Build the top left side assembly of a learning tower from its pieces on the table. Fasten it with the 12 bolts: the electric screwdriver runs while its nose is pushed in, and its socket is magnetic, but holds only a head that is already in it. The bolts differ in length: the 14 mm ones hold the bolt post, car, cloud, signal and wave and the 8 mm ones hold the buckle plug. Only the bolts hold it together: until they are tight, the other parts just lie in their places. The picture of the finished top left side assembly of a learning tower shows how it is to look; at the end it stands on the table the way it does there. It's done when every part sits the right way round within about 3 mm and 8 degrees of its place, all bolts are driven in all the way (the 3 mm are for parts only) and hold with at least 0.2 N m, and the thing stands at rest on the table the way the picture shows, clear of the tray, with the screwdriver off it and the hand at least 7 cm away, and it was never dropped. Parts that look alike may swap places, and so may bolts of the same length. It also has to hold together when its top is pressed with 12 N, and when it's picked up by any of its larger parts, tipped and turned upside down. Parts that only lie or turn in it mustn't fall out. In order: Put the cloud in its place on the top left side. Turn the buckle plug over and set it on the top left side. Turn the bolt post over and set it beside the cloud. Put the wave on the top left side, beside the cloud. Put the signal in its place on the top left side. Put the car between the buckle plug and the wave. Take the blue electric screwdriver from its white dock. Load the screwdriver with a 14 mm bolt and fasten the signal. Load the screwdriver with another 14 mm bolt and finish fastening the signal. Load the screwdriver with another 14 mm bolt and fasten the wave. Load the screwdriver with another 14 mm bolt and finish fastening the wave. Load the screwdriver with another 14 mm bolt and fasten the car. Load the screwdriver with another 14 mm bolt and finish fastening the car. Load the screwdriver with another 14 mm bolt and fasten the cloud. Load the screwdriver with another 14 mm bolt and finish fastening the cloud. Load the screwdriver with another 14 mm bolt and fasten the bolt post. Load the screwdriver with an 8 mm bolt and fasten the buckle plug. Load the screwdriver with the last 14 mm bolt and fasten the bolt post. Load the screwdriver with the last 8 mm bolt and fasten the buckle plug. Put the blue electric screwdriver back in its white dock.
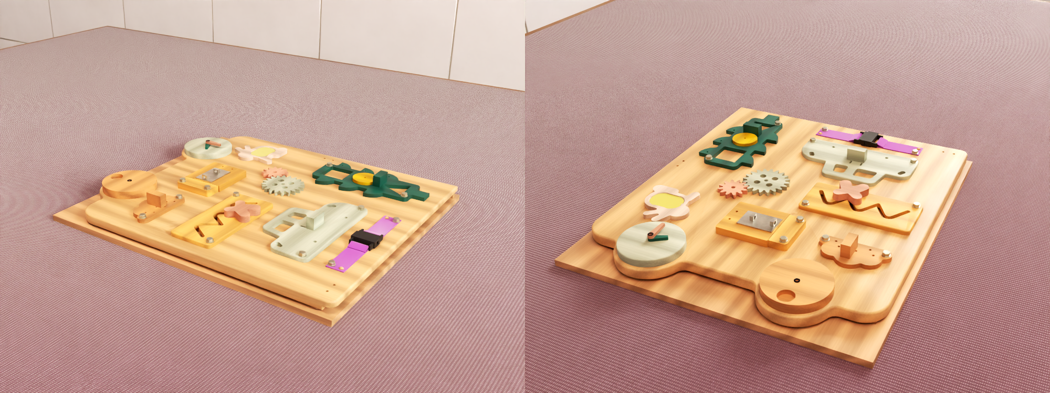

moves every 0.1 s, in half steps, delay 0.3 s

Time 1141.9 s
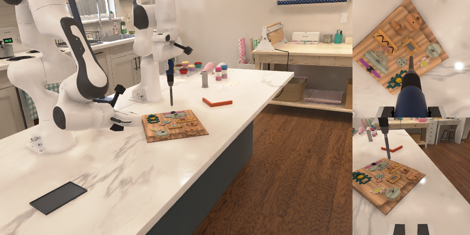C520 R457592525566527570573500432013e381478541 L490565594501600498453499412034e458474702

L523522594501514499500
L521522596503514500500
L520524594503514500500
L520526589503514500500e461510529
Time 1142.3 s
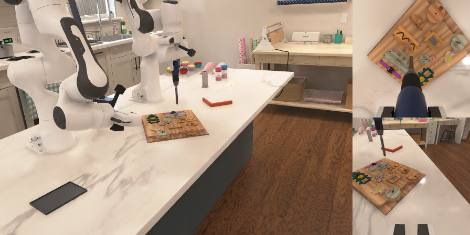C520 R457592525566527570573500432013e381478541 L496570615501600498444499417034e439474710

L518530576501512499500
L515534559501508499500
L509534537503506500500
L503530517
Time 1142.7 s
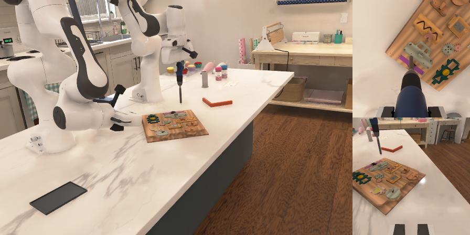C520 R457592525566527570573500432013e381478541 L501576635501600498435499424034e430476718

L501522504
L500512500
L500504500
hold
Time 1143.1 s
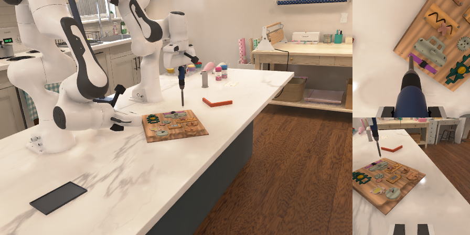C520 R457592525566527570573500432013e381478541 L502583642501600499432500426034e429476719

hold
hold
hold
hold
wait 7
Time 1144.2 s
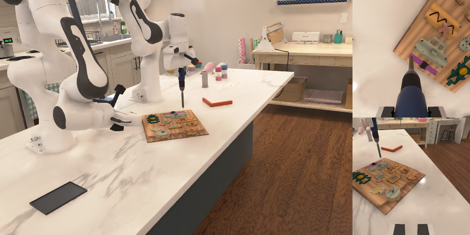C520 R457592525566527570573500432013e381478541 L502584641501600499432500426034e431476718

hold
hold
hold
hold
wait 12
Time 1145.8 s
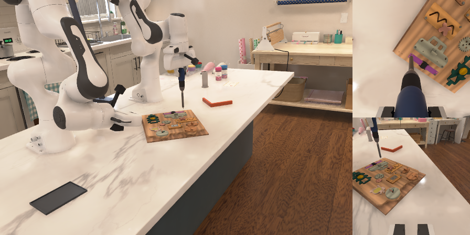C520 R457592525566527570573500432013e381478541 L502584641501600499432500426034e431476718

hold
hold
hold
hold
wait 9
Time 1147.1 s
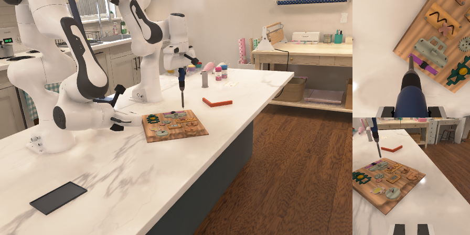C520 R457592525566527570573500432013e381478541 L502584641501600499432500426034e431476718

hold
hold
hold
hold
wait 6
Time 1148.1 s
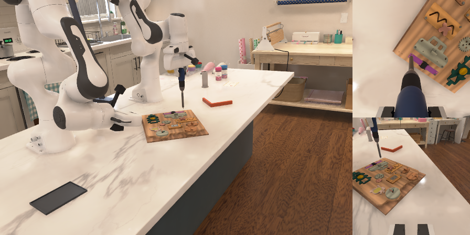C520 R457592525566527570573500432013e381478541 L502584641501600499432500426034e431476718

hold
hold
hold
hold
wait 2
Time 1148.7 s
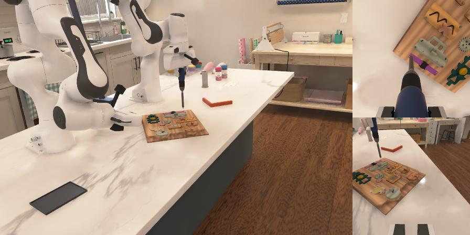C520 R457592525566527570573500432013e381478541 L502584641501600499432500426034e431476718

hold
hold
hold
hold
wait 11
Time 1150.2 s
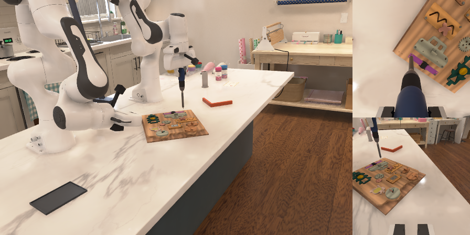C520 R457592525566527570573500432013e381478541 L502584641501600499432500426034e431476718

hold
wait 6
L500500500
L500502500
L499508499
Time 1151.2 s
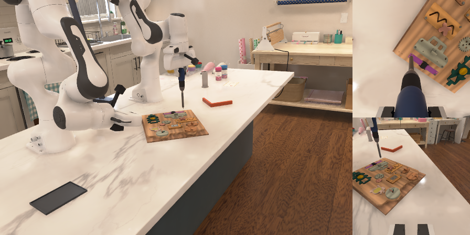C520 R457592525566527570573500432013e381478541 L502584641501600499432500426034e431476718

L499512499
L499514499
L500512500
L500508500
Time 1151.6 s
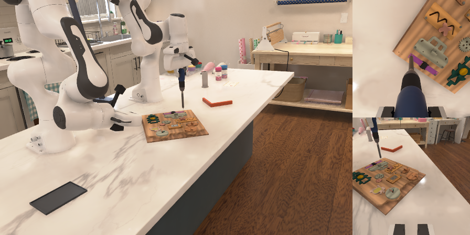C520 R457592525566527570573500432013e381478541 L502585641501600499432500426034e431476717

L501504499
L501504499
L500504500
L500504500
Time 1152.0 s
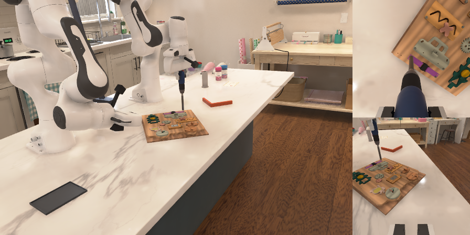C520 R457592525566527570573500432013e381478541 L502588641501600499432500426034e433475716

L499502499
hold
L500500500
hold
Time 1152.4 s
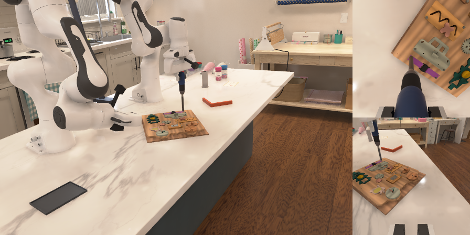C520 R457592525566527570573500432013e381478541 L502589641501600499432500426034e434475715

L500498500
hold
hold
hold
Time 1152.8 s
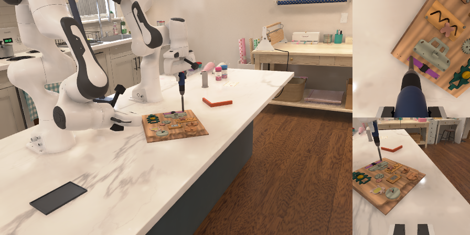C520 R457592525566527570573500432013e381478541 L502590641501600499432500426034e435475715

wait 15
L500500500
L500502500
L500504500
L500506500
L500510500
L500510500
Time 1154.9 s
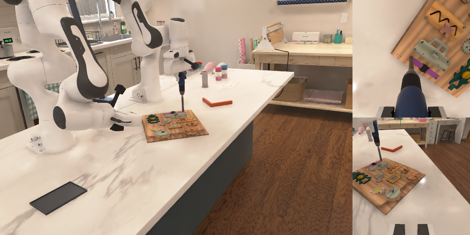C520 R457592525566527570573500432013e381478541 L502590641501600499432500426034e435475715

L500510500
hold
L499508501
hold
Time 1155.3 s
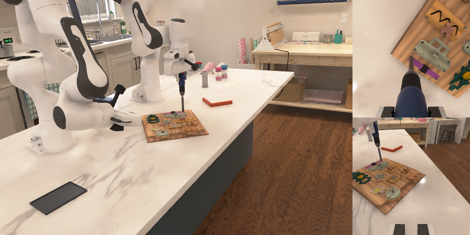C520 R457592525566527570573500432013e381478541 L502590641501600499432500426034e436474715

hold
hold
hold
hold
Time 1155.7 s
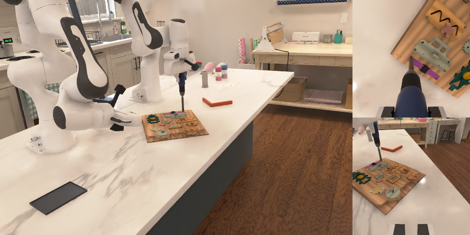C520 R457592525566527570573500432013e381478541 L502591641501600499432500426034e436474714

hold
L499508501
hold
hold
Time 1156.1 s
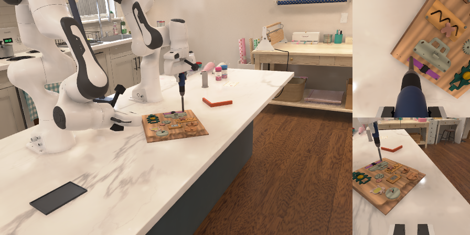C520 R457592525566527570573500432013e381478541 L502591641501600499432500426034e436474714

hold
hold
L500508500
hold
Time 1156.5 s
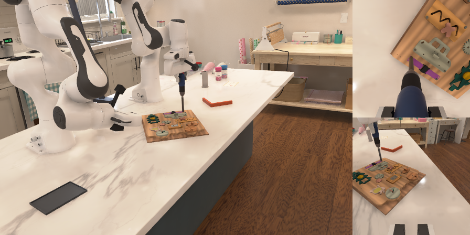C520 R457592525566527570573500432013e381478541 L502591641501600499432500426034e436474714

hold
hold
hold
hold
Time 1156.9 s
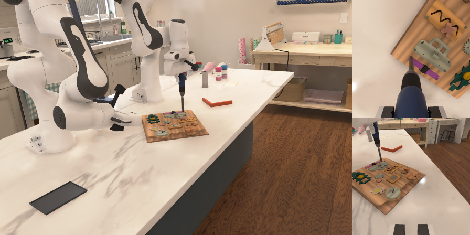C520 R457592525566527570573500432013e381478541 L502591641501600500432500426034e437474714

hold
L499508501
hold
hold
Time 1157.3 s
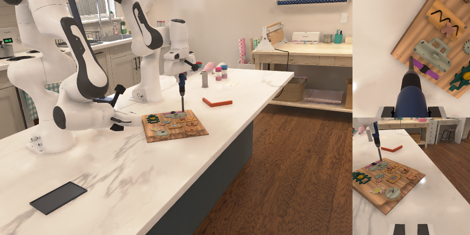C520 R457592525566527570573500432013e381478541 L502591641501600500432500426034e437474714

hold
hold
hold
hold
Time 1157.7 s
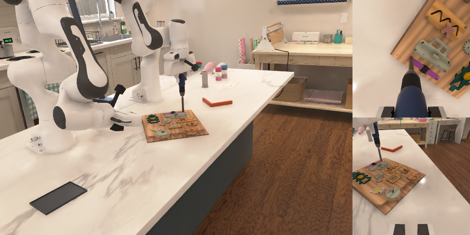C520 R457592525566527570573500432013e381478541 L502591641501600499432500426034e437474714

hold
hold
hold
hold
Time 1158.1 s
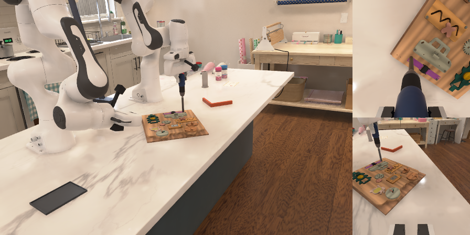C520 R457592525566527570573500432013e381478541 L502591641501600499432500426034e437474714

hold
hold
hold
L500508500
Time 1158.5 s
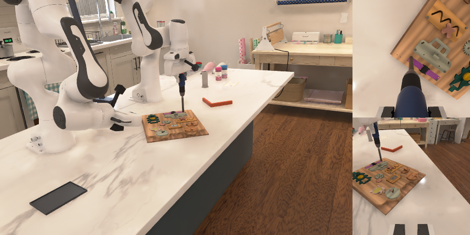C520 R457592525566527570573500432013e381478541 L502591641501600499433500426034e437474714

hold
hold
hold
hold
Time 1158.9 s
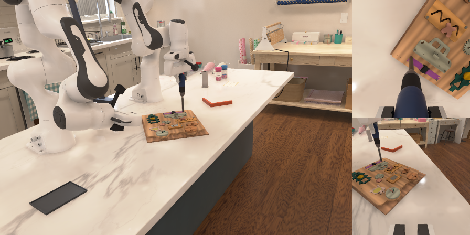C520 R457592525566527570573500432013e381478541 L502591641501600499432500426034e437474714

L499508501
hold
hold
hold
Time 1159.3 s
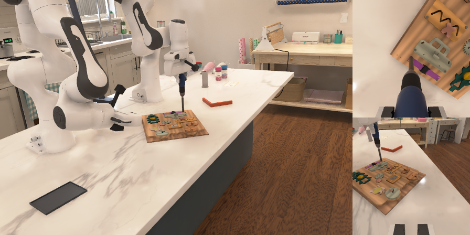C520 R457592525566527570573500432013e381478541 L502591641501600500432500426034e437474714

hold
hold
hold
hold
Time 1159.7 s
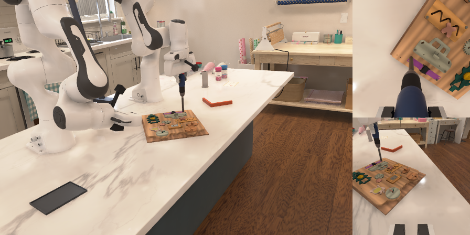C520 R457592525566527570573500432013e381478541 L502591641501600499432500426034e437474714

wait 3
L499504501
L499500501
L499496501
L499490501
L499478499
L500464497
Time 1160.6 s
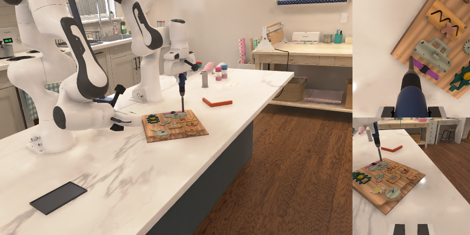C520 R457592525566527570573500432013e381478541 L502591641501600499432500426034e436474714

L501458499
L501464501
L500470500
L500478500
